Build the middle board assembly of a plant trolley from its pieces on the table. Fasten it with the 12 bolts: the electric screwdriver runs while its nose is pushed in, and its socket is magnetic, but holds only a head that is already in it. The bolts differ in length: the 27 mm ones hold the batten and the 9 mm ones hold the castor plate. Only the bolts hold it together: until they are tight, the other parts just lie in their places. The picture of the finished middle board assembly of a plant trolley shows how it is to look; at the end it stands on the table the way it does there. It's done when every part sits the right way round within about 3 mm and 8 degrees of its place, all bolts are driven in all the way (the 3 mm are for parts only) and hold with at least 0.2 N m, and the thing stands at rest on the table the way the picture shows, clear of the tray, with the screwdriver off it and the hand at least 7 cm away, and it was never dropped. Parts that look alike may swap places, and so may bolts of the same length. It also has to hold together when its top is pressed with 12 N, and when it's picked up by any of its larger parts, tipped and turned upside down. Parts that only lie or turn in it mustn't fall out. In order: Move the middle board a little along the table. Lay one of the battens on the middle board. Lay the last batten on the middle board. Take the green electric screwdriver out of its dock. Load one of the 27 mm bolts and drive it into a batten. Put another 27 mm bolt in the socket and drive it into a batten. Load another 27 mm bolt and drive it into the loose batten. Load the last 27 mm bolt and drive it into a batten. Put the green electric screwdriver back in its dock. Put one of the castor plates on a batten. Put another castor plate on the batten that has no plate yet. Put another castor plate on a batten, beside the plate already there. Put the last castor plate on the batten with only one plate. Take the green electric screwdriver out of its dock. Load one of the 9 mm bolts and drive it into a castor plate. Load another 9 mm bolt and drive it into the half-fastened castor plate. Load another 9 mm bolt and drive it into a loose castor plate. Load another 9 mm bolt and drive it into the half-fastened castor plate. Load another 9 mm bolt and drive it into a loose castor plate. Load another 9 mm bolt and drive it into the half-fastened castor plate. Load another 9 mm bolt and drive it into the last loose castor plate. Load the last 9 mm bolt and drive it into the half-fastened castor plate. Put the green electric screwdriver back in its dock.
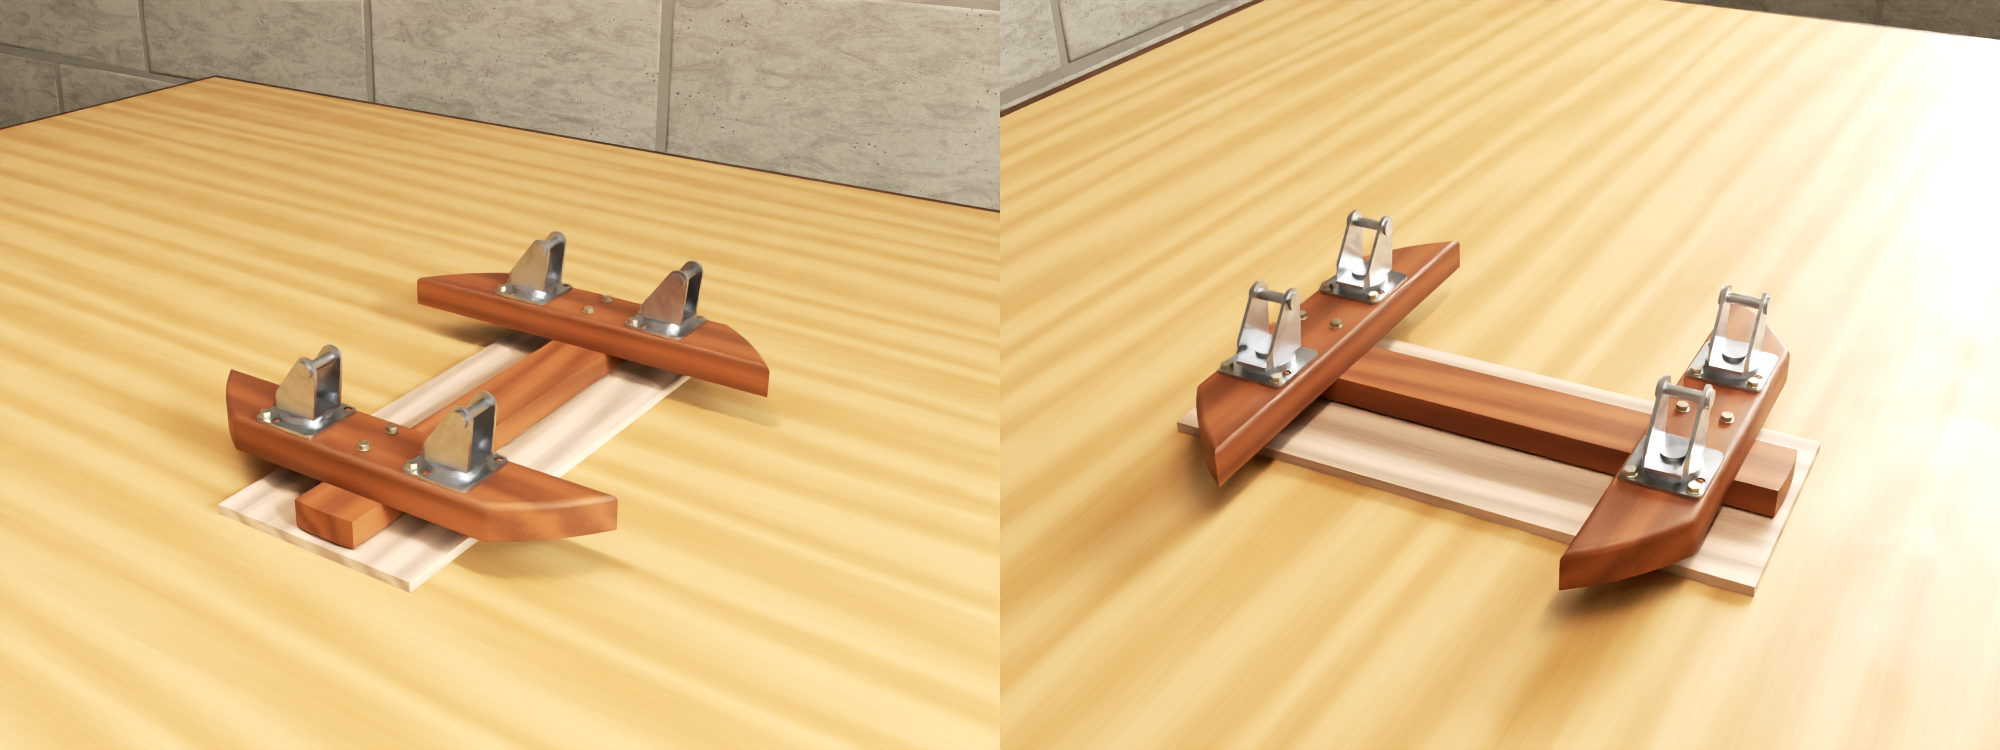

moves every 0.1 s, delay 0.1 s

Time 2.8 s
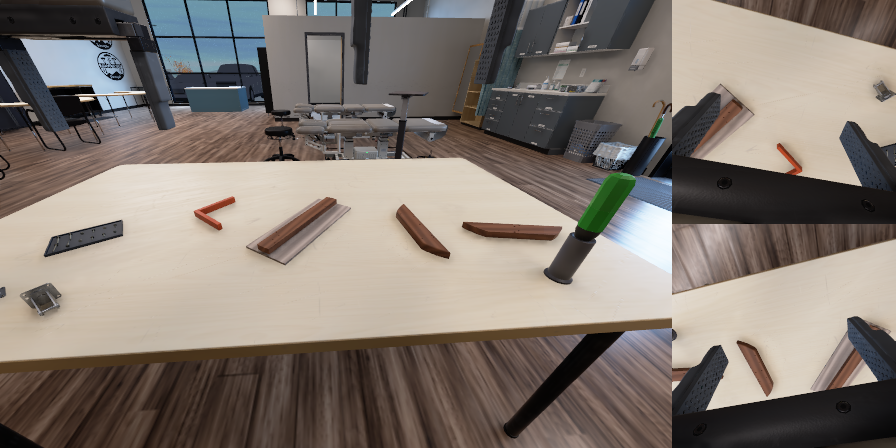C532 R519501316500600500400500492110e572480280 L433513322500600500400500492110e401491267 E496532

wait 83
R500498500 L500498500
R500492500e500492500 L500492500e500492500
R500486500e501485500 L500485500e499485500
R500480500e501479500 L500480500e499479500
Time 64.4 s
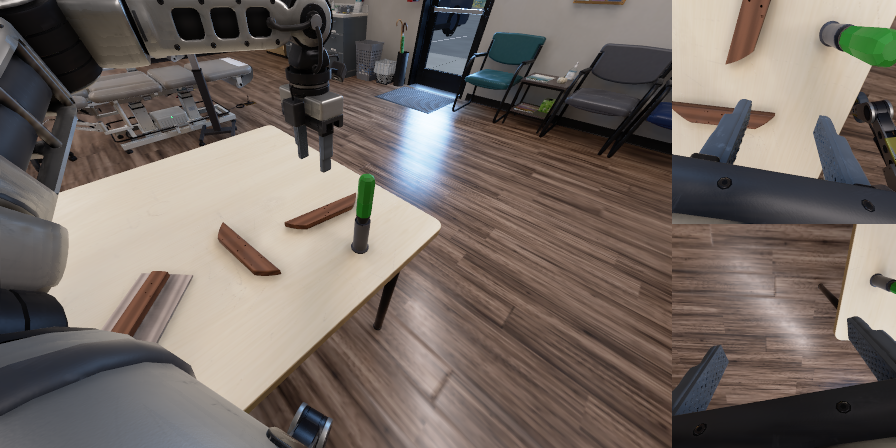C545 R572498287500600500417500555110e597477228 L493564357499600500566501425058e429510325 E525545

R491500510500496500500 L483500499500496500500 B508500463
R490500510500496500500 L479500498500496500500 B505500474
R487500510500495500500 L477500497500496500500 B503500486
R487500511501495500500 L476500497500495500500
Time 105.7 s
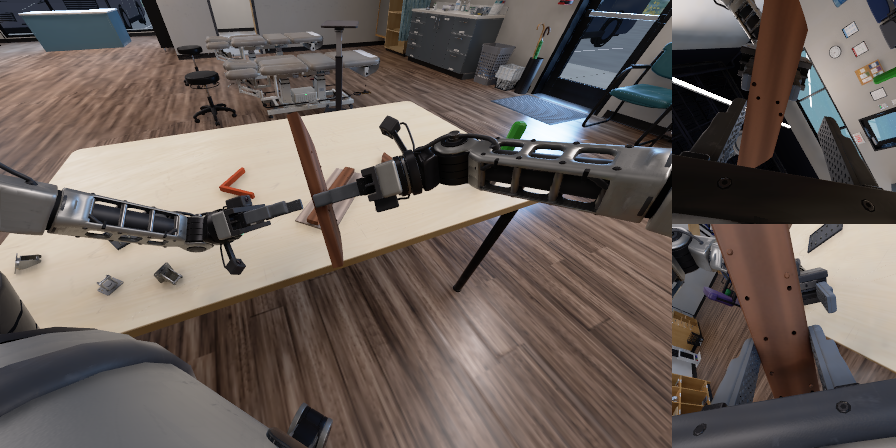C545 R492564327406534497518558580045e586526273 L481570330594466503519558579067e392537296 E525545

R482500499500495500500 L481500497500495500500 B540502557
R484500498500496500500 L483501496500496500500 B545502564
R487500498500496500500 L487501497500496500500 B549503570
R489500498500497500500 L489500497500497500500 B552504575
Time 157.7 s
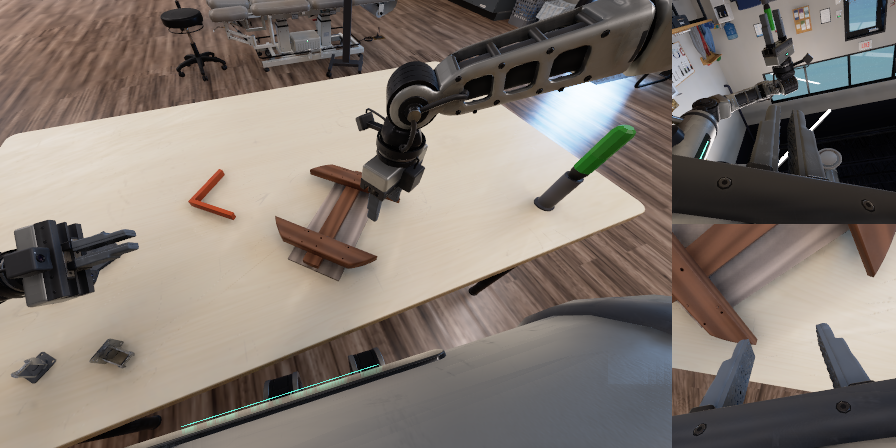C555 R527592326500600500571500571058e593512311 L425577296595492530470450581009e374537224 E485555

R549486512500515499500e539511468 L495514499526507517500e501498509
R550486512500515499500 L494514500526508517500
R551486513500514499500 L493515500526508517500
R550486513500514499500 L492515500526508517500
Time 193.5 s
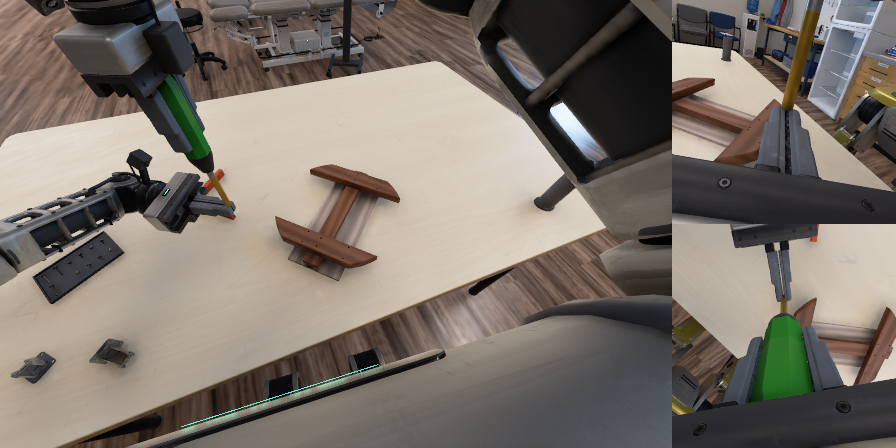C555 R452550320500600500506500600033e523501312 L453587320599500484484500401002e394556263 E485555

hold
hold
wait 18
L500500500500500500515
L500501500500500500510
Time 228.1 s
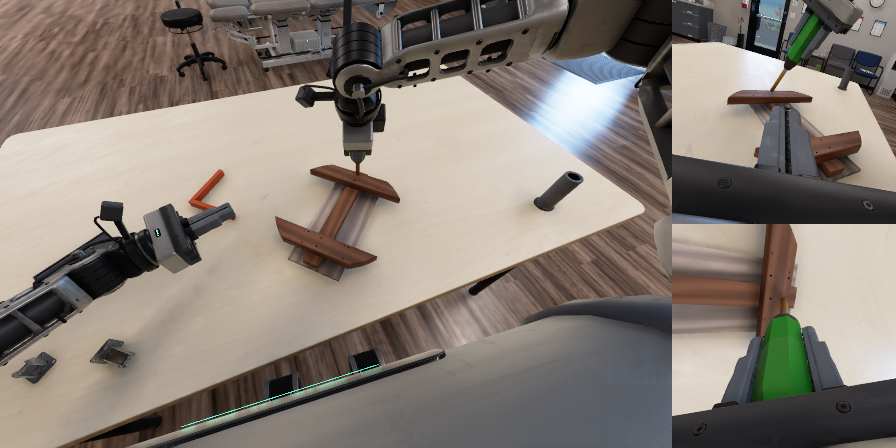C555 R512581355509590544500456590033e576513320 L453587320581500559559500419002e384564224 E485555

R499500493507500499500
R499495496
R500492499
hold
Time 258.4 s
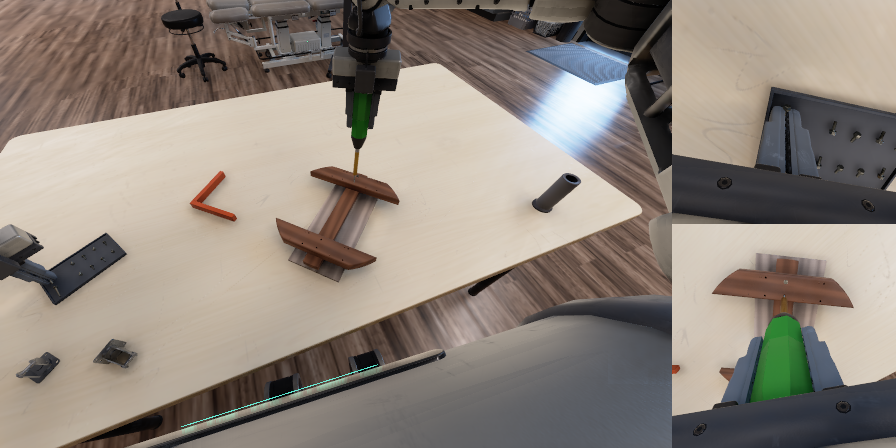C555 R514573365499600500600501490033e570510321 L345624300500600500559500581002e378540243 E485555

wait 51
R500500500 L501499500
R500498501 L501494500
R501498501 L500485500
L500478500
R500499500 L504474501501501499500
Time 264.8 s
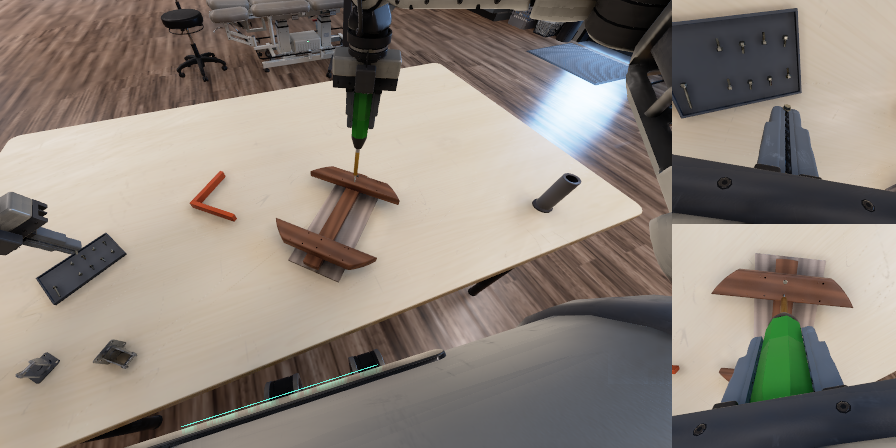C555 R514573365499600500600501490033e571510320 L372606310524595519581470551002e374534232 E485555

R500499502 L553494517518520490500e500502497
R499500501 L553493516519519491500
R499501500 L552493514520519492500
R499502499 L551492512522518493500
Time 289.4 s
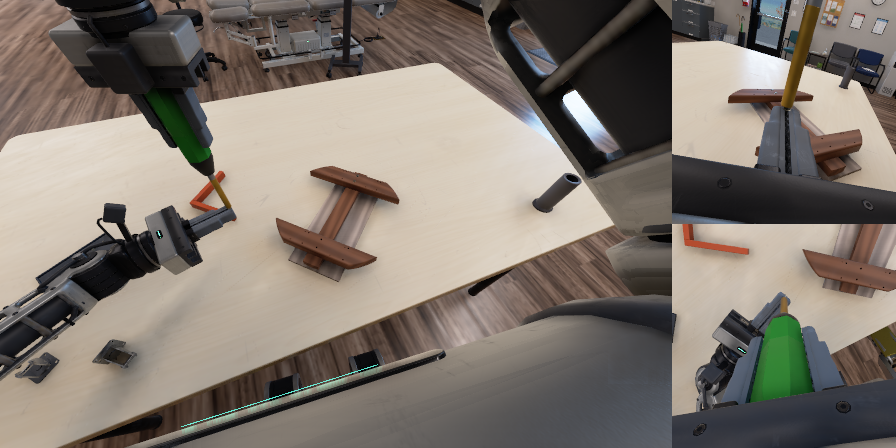C555 R452551320500600501600500501033e523498311 L453589320581501559559500419002e386569222 E485555

R501502500499517500500
R500503500500523500500 L500498500
R500503499500525500500 L500498500501500499500
R500503500500507500500
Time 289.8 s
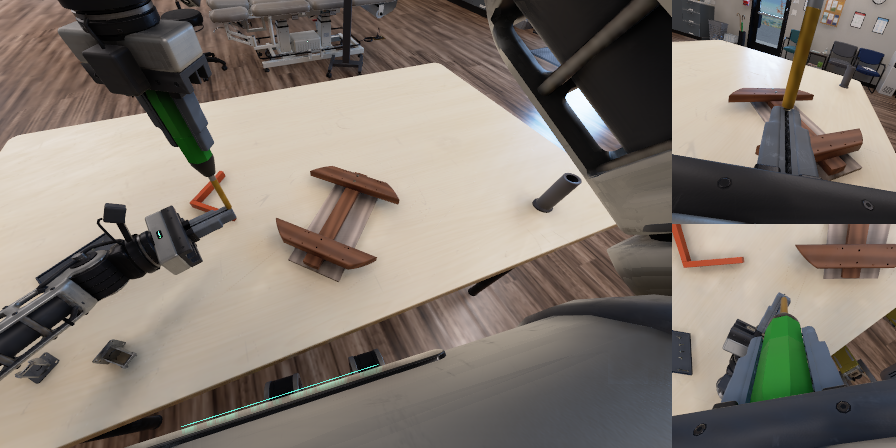C555 R452552320500600500596500471033e524497310 L453589320581501559559500419002e386569222 E485555

R500501500500479500500
R500501500500462500500
R500501500500458500500e500503502
R500501500500457500500
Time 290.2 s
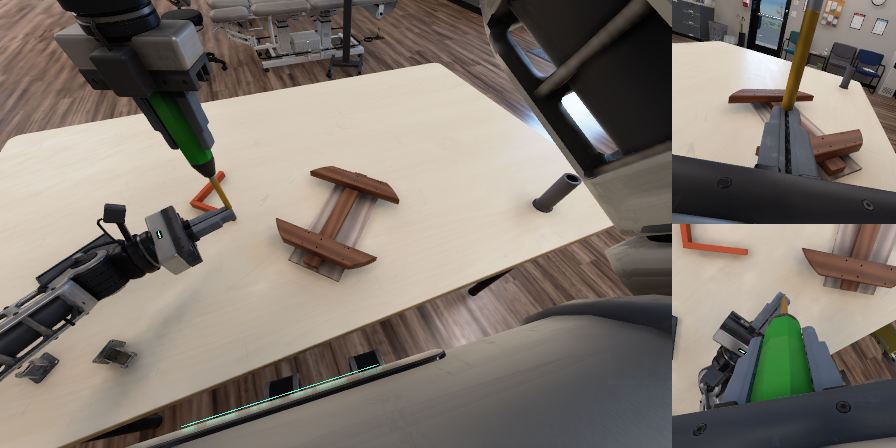C555 R452552320500600500600500506033e523499311 L452589320580501559559500420002e386569222 E485555

R500501500500457500500
R500501500500457500500
R500501500500457500500
R500501500500457500500
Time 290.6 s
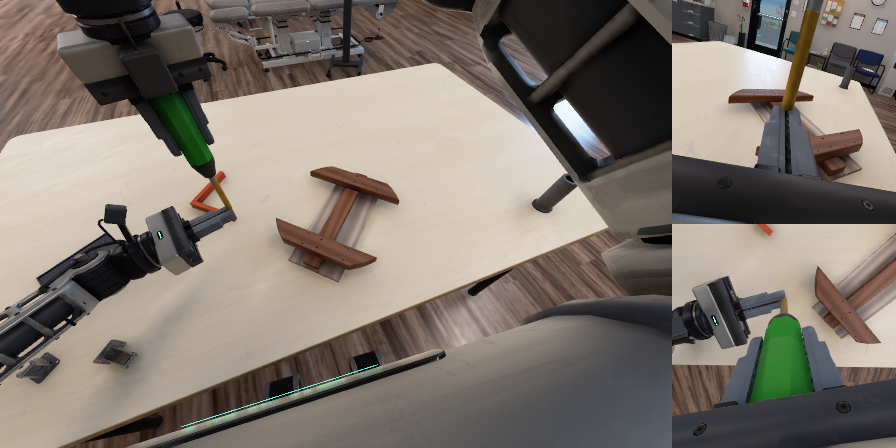C555 R452552320500600500572500569033e523501312 L453589320580501559559500420002e386569222 E485555

R501501500500457500500
R501501500500457500500
R500501500500458500500
R500499500500470500500
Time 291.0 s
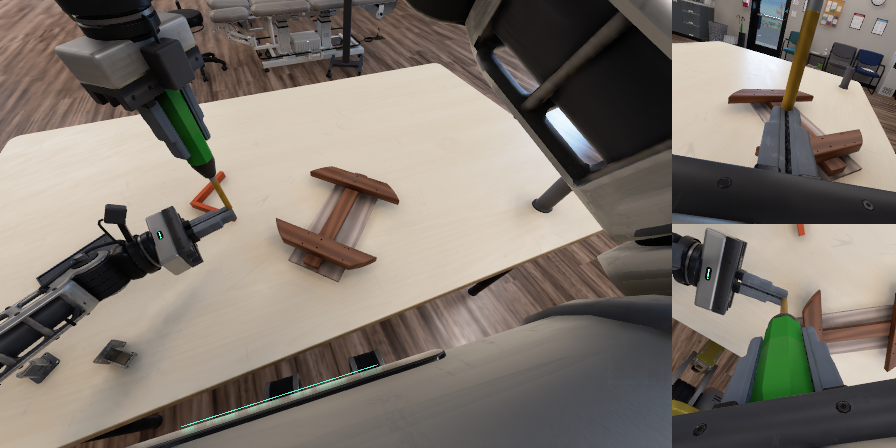C555 R452552320500600500518500598033e523503313 L453589320580501559559500420002e386569222 E485555

R500498500500486500500
R500498500
R500498500
hold
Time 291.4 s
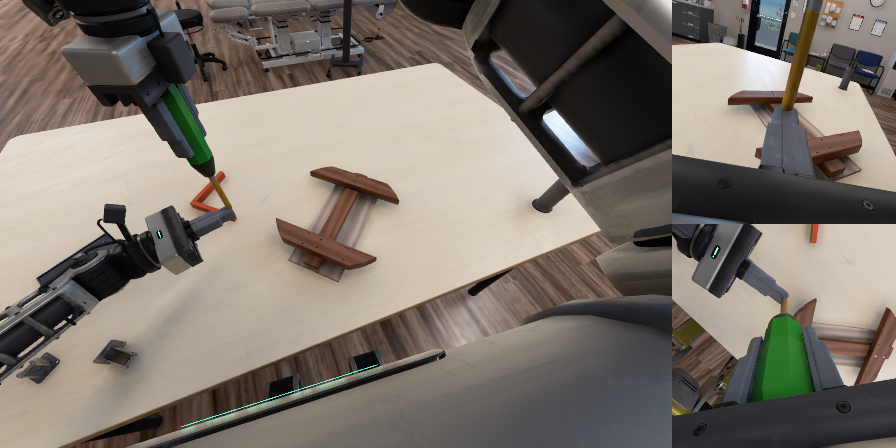C555 R452552320500600500506500600033e523504313 L453589320581500559559500419000e386569222 E485555

hold
hold
hold
hold
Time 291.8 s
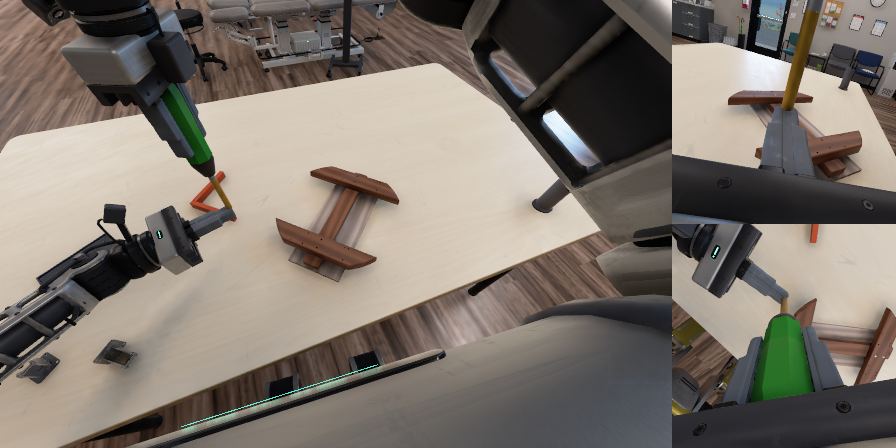C555 R452552320500600500506500600033e523504313 L453589320581500559559500419000e386569222 E485555

hold
hold
hold
hold
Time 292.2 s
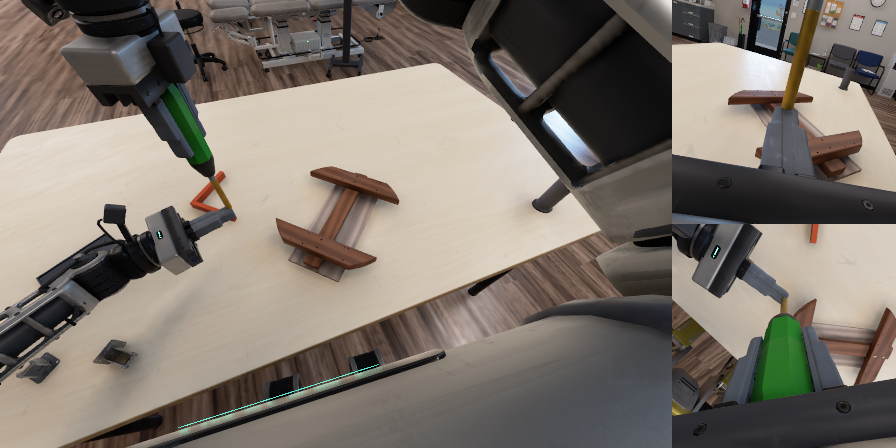C555 R452552320500600500506500600033e523504313 L453589320580500559559500420000e386569222 E485555

hold
hold
hold
hold
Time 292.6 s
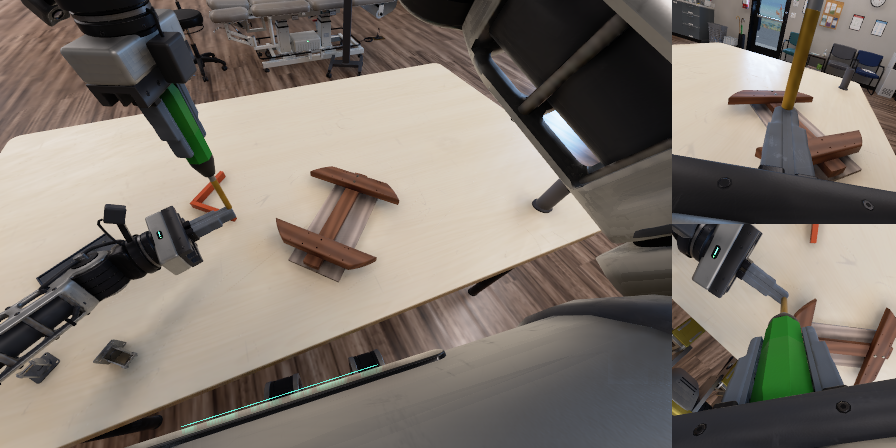C555 R452552320500600500506500600033e523504313 L453589320581500559559500419000e386569222 E485555

hold
hold
hold
hold
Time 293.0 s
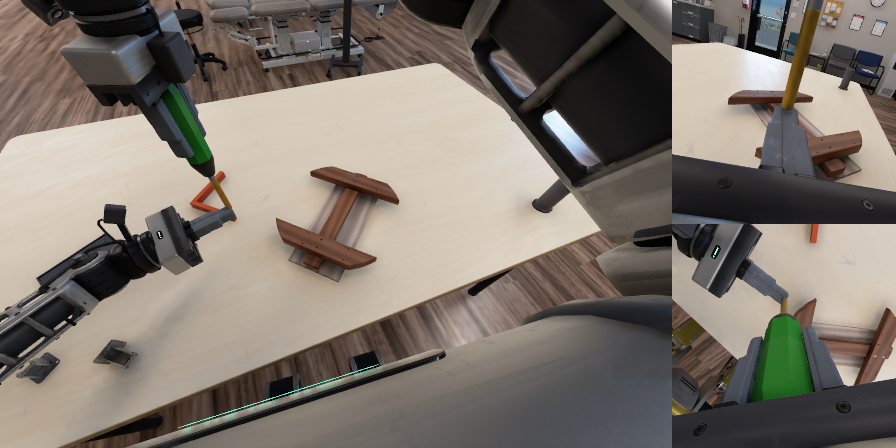C555 R452552320500600500506500600033e523504313 L453589320580500559559500420000e386569222 E485555

hold
hold
hold
hold
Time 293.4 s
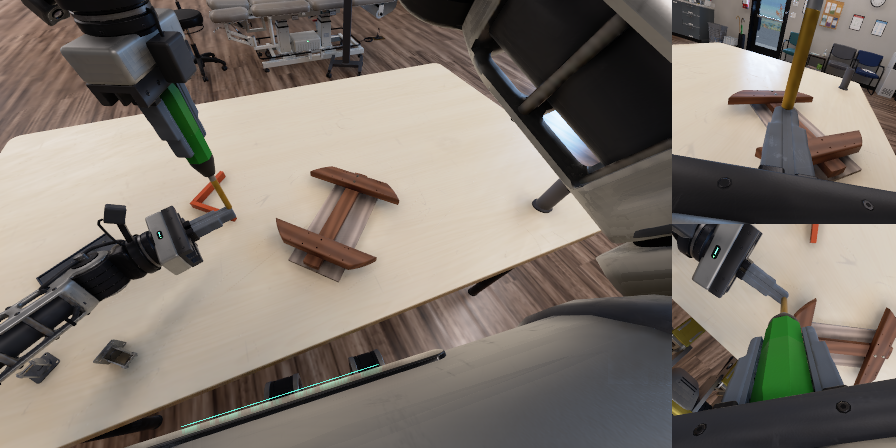C555 R452552320500600500506500600033e523504313 L453589320580500559559500420000e386569222 E485555

hold
hold
hold
R500499500500501500500
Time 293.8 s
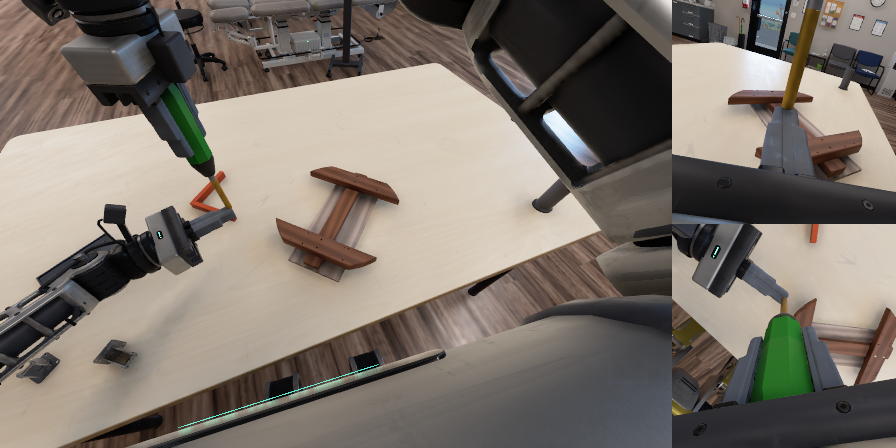C555 R452552320500600500506500600033e523504313 L453589320580500559559500420000e386569222 E485555

R500498500500506500500
R500497500500515500500
R501497500500531500500
R501498500500540500500
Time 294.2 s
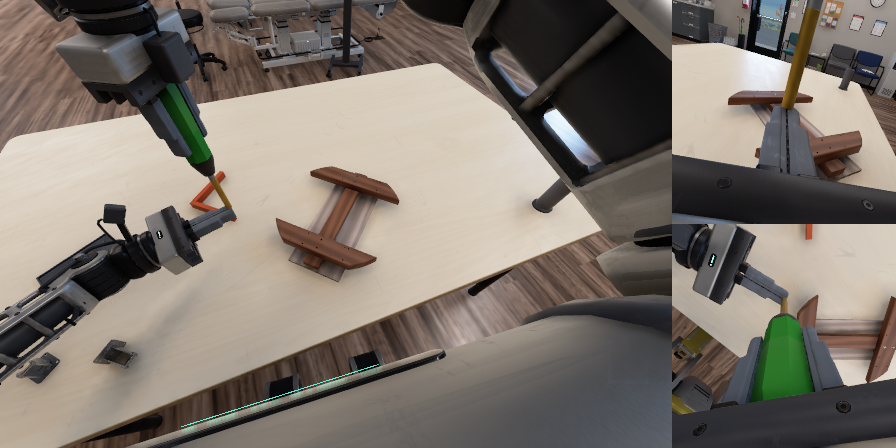C555 R452552320500600500531500595033e523503313 L453589320581500559559500419001e386569222 E485555

R500499501500529500500
R500499501500513500500
hold
R500500499
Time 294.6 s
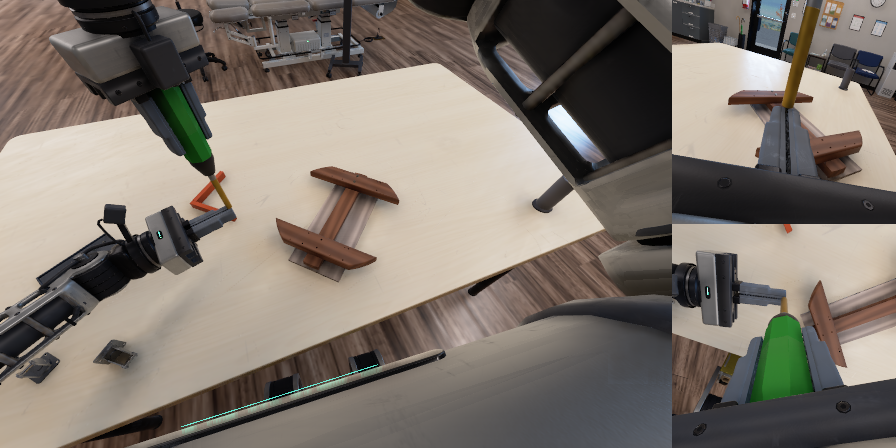C555 R452552320500600500555500583033e523502312 L453589320580500559559500420002e387569222 E485555

R501500500
R501501500
R501501500
R500502500500504500500
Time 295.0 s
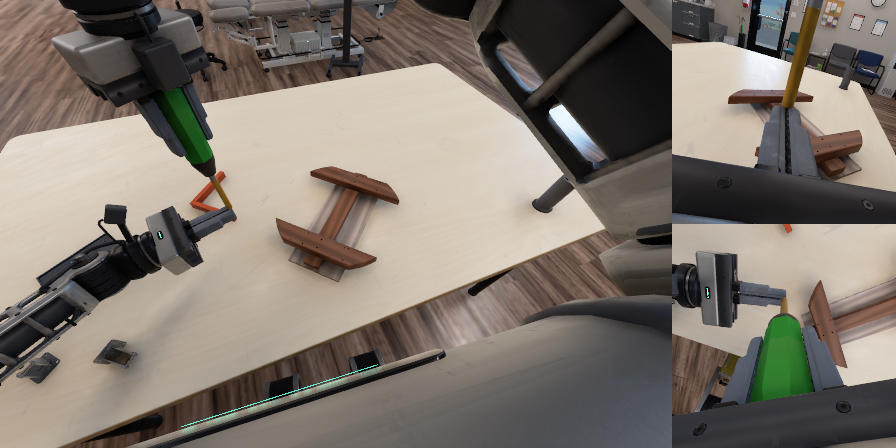C555 R452552320500600500555500583033e524502313 L453589320580500559559500420002e387569222 E485555

R500503500500519500500
R500503500500535500500
R500502500500543500500
R500500500500546500500
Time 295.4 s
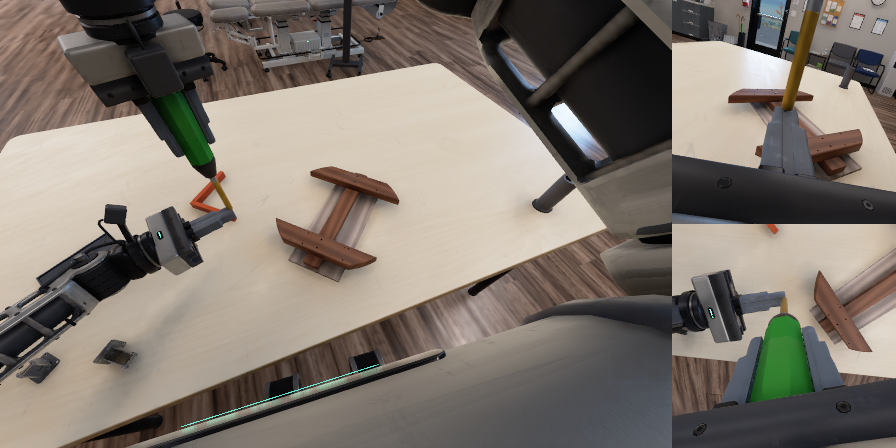C555 R452553320500600500585501552033e524501312 L452590320581501559559500419000e386569222 E485555

R500500499500547500500
R500501499500548500500e499491495
R500501499500549500500
R500500500500545500500
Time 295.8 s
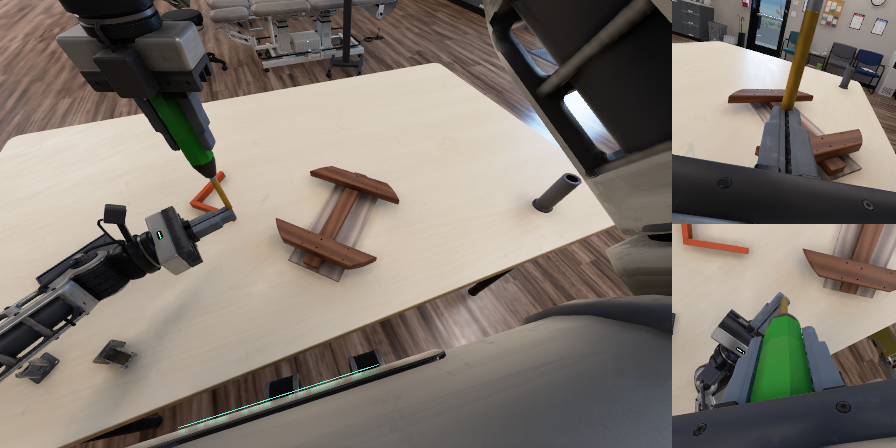C555 R452552320500600500600500492033e524498311 L453589320581501559559500419002e386569222 E485555

R500498500500527500500
R499497500
hold
hold
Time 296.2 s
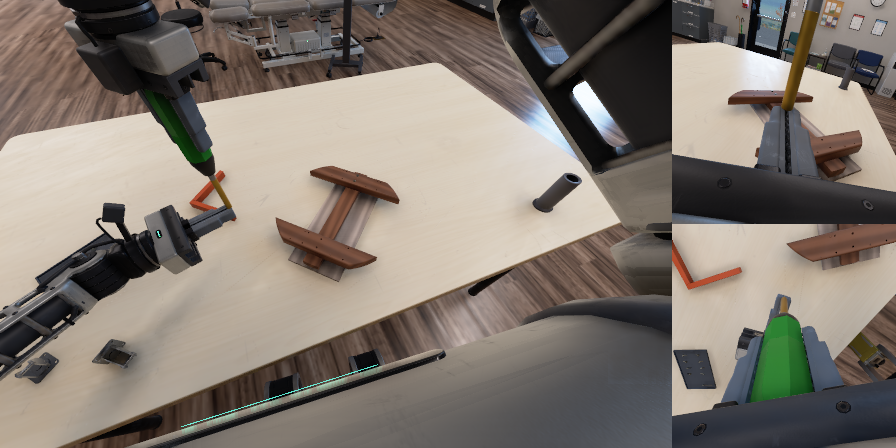C555 R452551320500600500592500460033e523496310 L452588320581500559559500419002e386569222 E485555

hold
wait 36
L501500500500500500514
L501500500500500500510
hold
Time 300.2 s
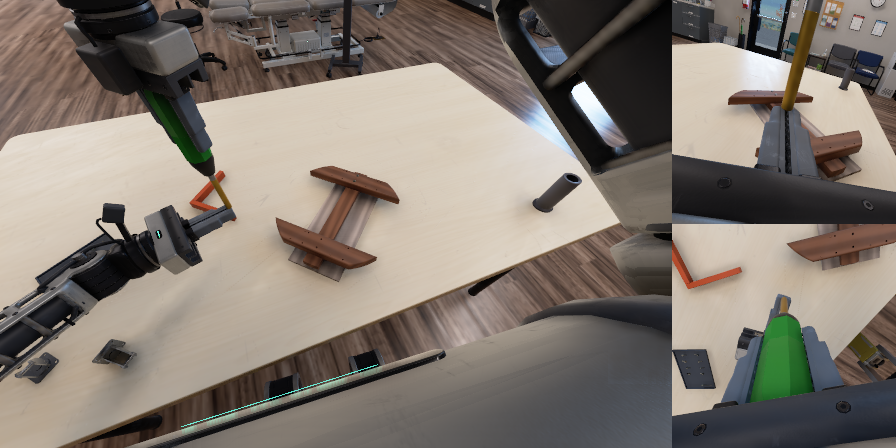C555 R452552320500600500592500460033e523496310 L453589320580500559559500420002e386569222 E485555

hold
R504500499 L498500498
R510501499 L494500496
R519503500 L490501494497500501500
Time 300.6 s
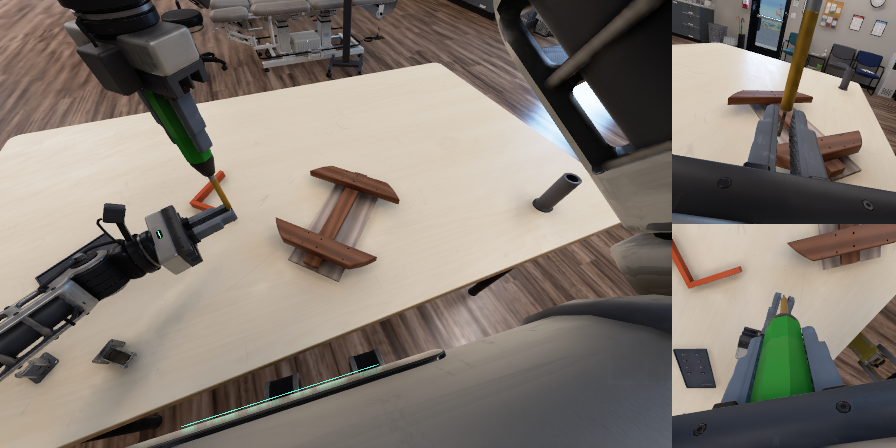C555 R452552320500600500592500461033e524496310 L452589320581500559559500419012e386569222 E485555

R531506501 L484502493493500501500
R540510500 L481504494487499501503
R549511500 L479507496481498502500
R553512500 L478509499476497503496
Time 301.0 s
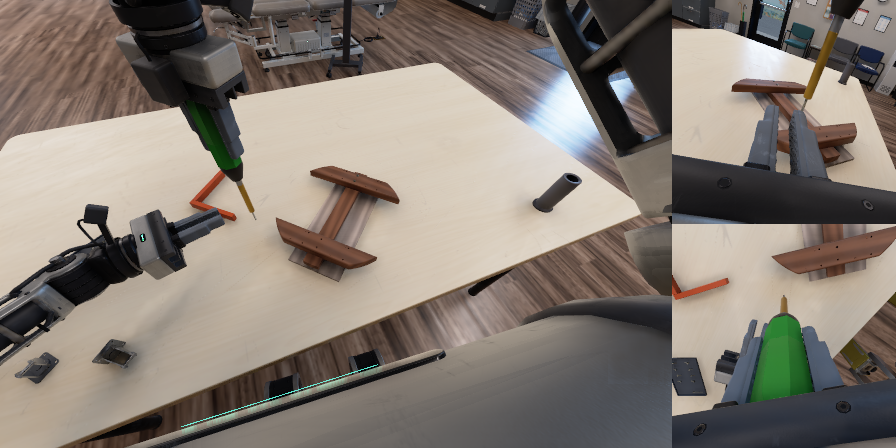C555 R467556320499600500592501461033e542494315 L445590317580510559560489421015e381560219 E485555

R552513500 L476511501471496503500
R544515500 L473511501469494503500
R535517499 L470511499469492504500
R524518499 L468511497469490505500
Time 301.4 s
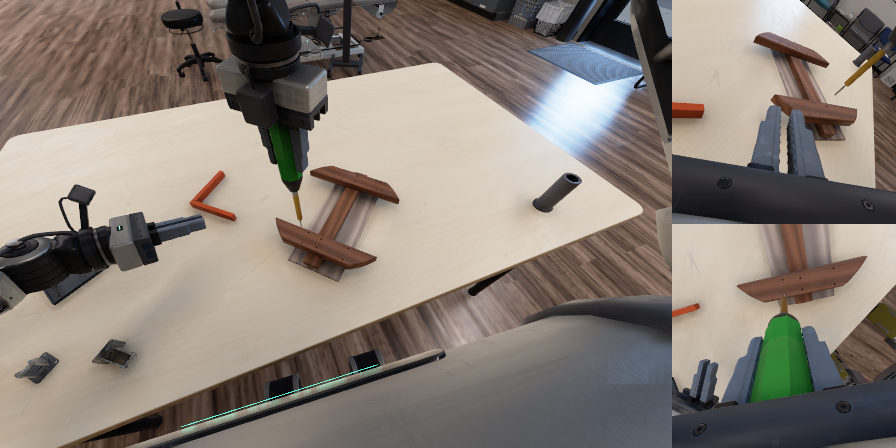C555 R486561320499600500592501460033e558496317 L436594317576534556565465433008e377549222 E485555

R514518499 L466510495469488505500
R506515499 L463510493470486506500
R502510500 L461510491472485507500
R500505500 L459510490473484507500
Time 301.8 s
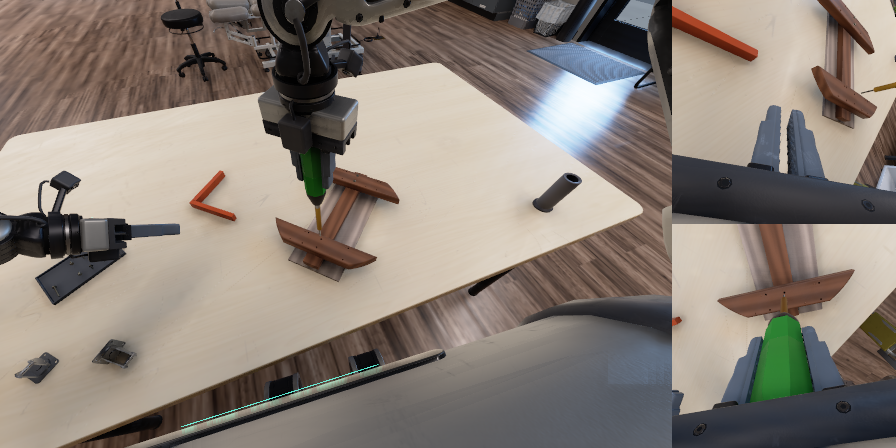C555 R493569320500600500592500460033e564499318 L421598315563562546577447466008e374540223 E485555

R500501500 L458510488473482508500
L456510487475481509500
L454509486477480510500
L452508485478479511500e500492506
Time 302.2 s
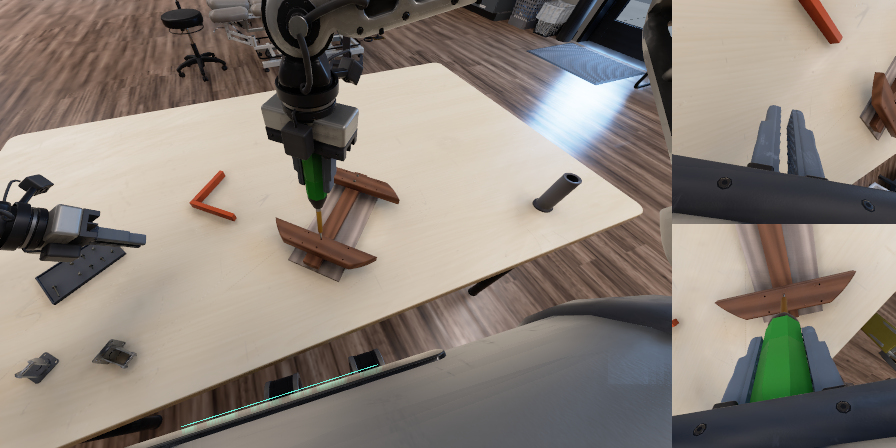C555 R493571320500600500592500460033e564500318 L403603310545584531587451508008e374536224 E485555

L451509483479478513500
L450509482480478514500
L449508482482477515500
L449507482484477515500
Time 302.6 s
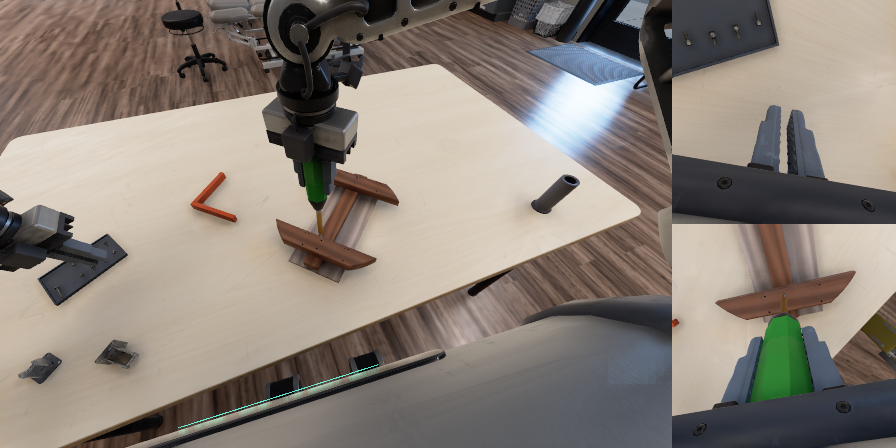C555 R496575319500600500592500461033e566502318 L384610301521597513584475549008e377537224 E485555

L451508481486478515500
L458511483489482514500
L468515487492486511500
R500499500 L479519492494491507500
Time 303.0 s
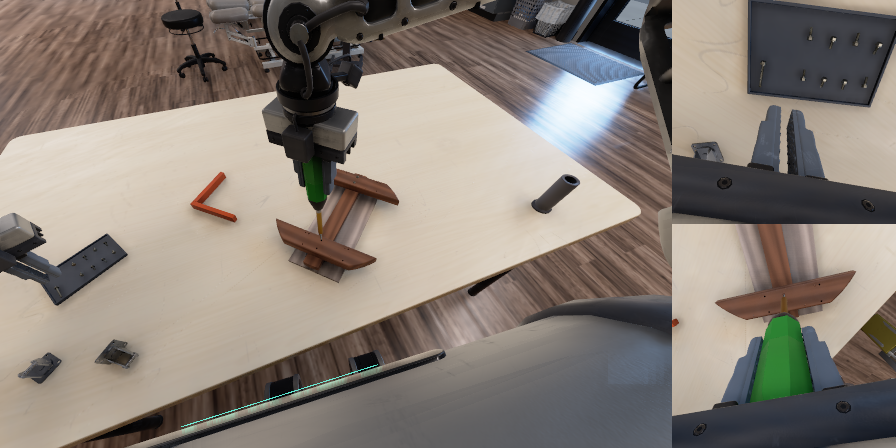C555 R496574319500600500592500461033e566502318 L361614292497600493563507577008e378538228 E485555

L489520496497496504500
L497517499499499502500
L500512499
L500507500
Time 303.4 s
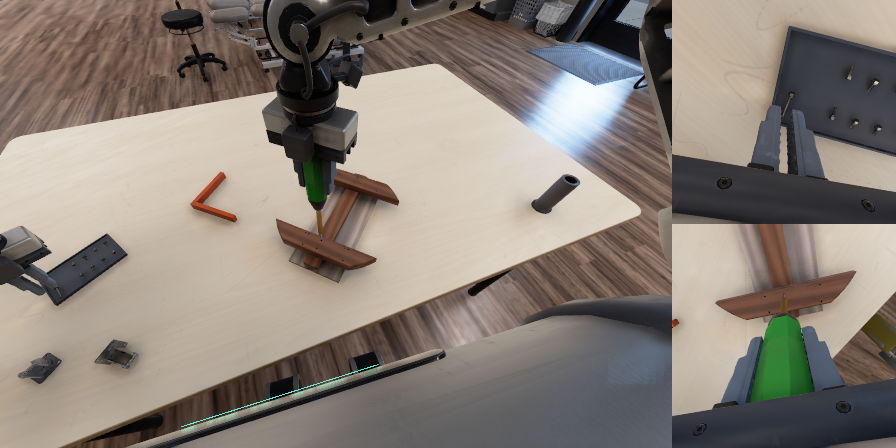C555 R496574319500600500592500461033e566502318 L357621290492599488558514581008e378541231 E485555

hold
L500501500
hold
hold
hold
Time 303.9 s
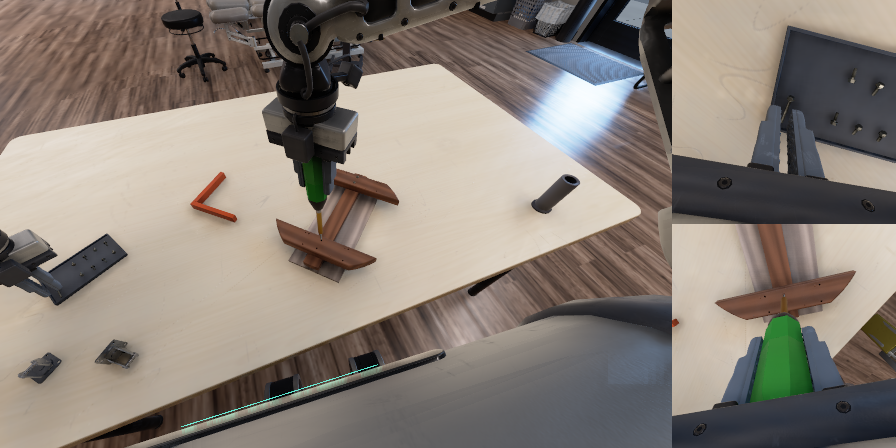C555 R496574319500600500592500461033e566502318 L357623290492599489558514580008e379541232 E485555

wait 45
R500500500 L500501500
L500503500
R499501500 L500505500
R499501500 L500506499
R500501500 L500506500
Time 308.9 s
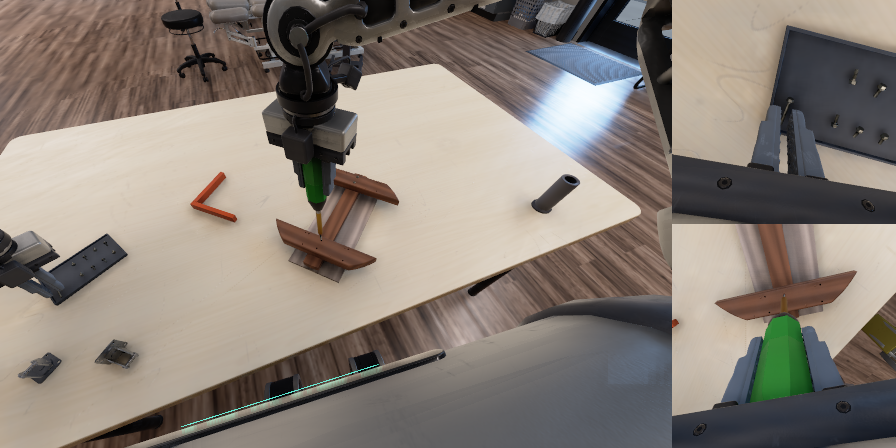C555 R495575319500600500592500461033e565503318 L357625290492599489558514580008e379542232 E485555

R500501500 L500505500500500500503
R500501500 L500503500500500500503
L500502500500500500496
hold
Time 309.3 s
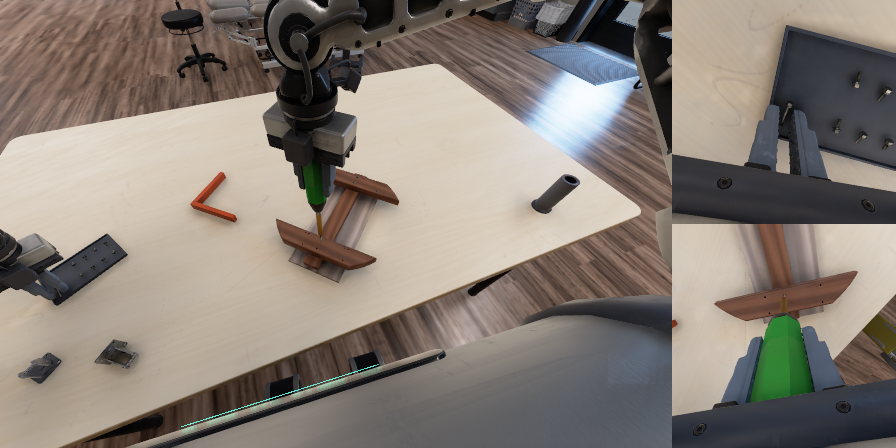C555 R495576319500600500592500461033e565503318 L357627290492599489558514580004e379543233 E485555

hold
R499499499
hold
R501499499 L500501502
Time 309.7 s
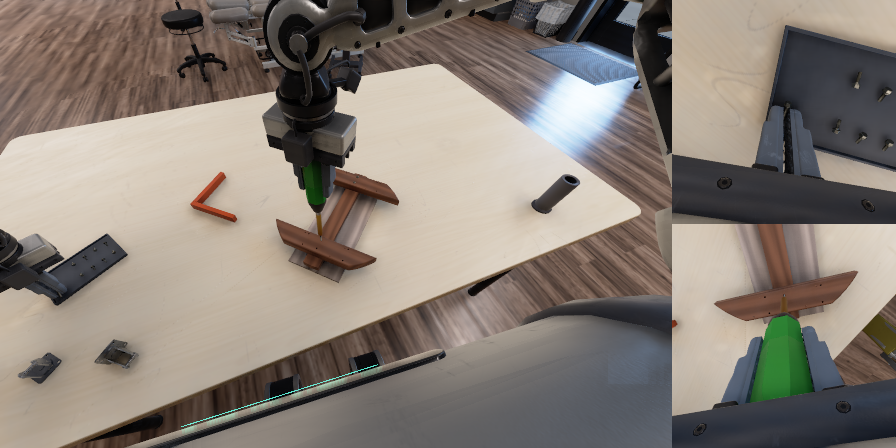C555 R495576319500600500592500461033e565503318 L357627290492599489558514580004e379543233 E485555

L499501502504500498500
R501499501 L499502501510500493500
R500500501 L499502501510500492500
R499501500 L498501501505500496500
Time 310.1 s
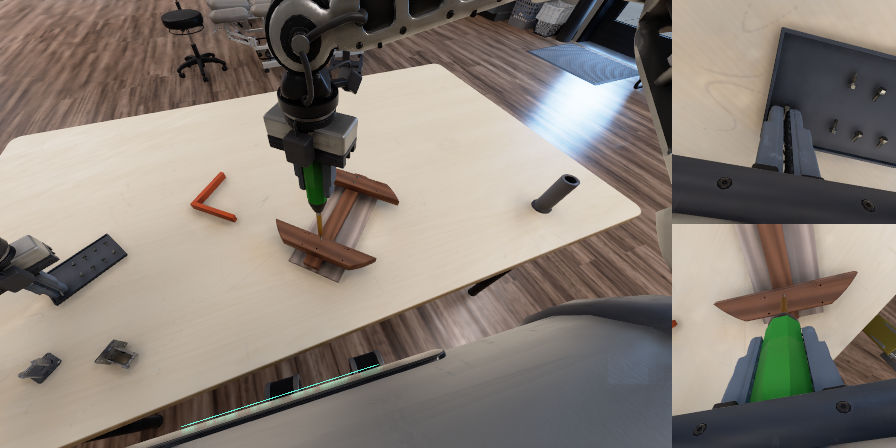C555 R495576319500600500592500461033e565503318 L357627291498600497558503581004e379543230 E485555

R499502500 L498501501
hold
R500499500
L499501500500499500495
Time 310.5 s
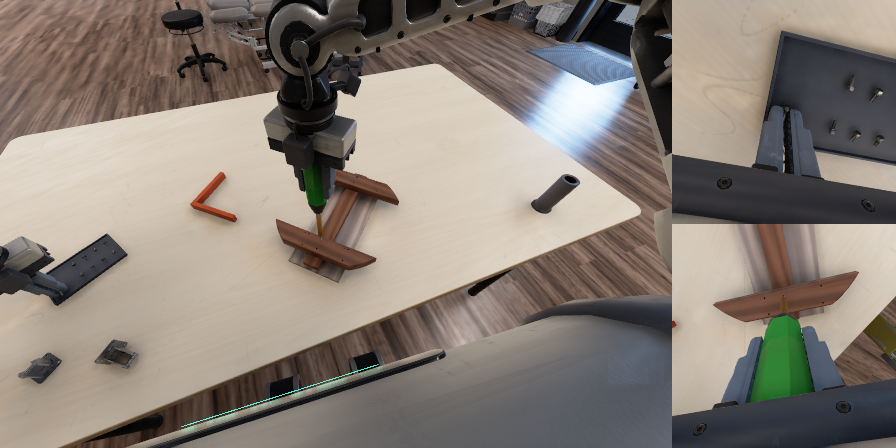C555 R495577319500600500592500461033e565504319 L356627291500600500558500581004e378543229 E485555

hold
L500502500
hold
hold
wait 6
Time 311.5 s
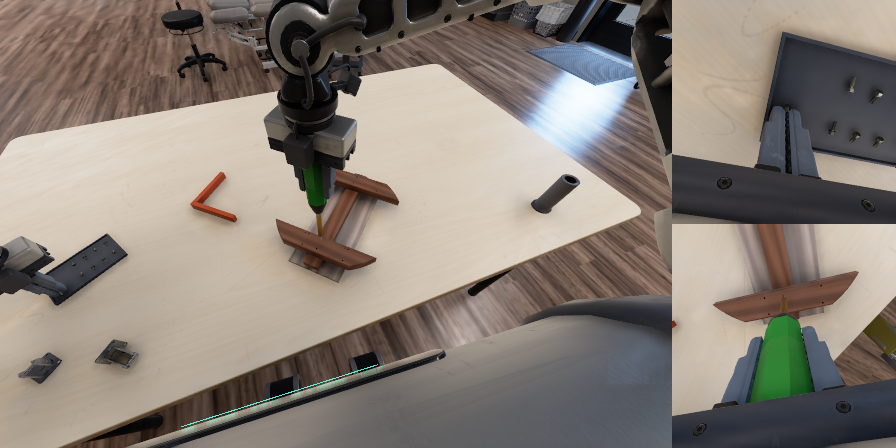C555 R495577319500600500592500461033e565504319 L356627291500600500558500582002e378543229 E485555

hold
hold
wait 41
L500501499
R500502500 L500497499
